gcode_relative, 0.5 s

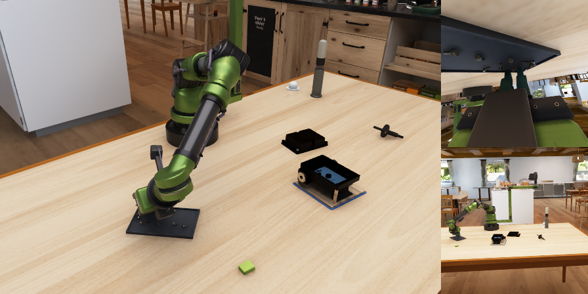R 245 -312 21, -70 13 -70, -18 -98 0, 13. Camera 875 -647 553, -66 58 -48, 66 75 0

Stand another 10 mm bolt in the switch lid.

G91 G1 X0.0 Y-0.4 Z1.9 A0.0 B0.0 C0.0 S3.7
